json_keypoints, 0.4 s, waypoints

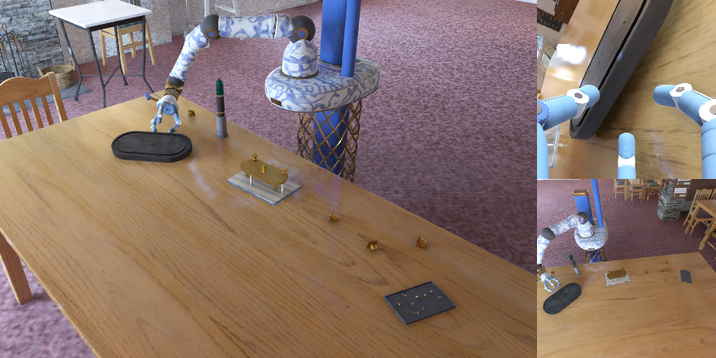R 550 -287 41, 71 57 -42, -33 -26 -91, 58, tips 0 -37 146, 32 18 147, -32 18 147. Base. Camera 1458 1300 933, -58 -61 -54, -73 69 0
{"arm": {"points": [464.8, -355.4, 91.1, 562.7, -277.1, 76.4, 537.3, -297.3, 5.6], "thumb": [0.0, -37.3, 146.4], "index": [31.8, 18.4, 146.7], "middle": [-31.9, 18.5, 146.7]}, "base": [0.0, 0.0, 0.000]}

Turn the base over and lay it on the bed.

{"arm": {"points": [516.2, -314.9, 80.0, 613.6, -235.9, 64.9, 587.9, -256.7, -6.1], "thumb": [0.0, -37.3, 146.3], "index": [32.1, 18.7, 146.8], "middle": [-32.2, 18.7, 146.8]}, "base": [-0.1, -0.2, 0.000]}
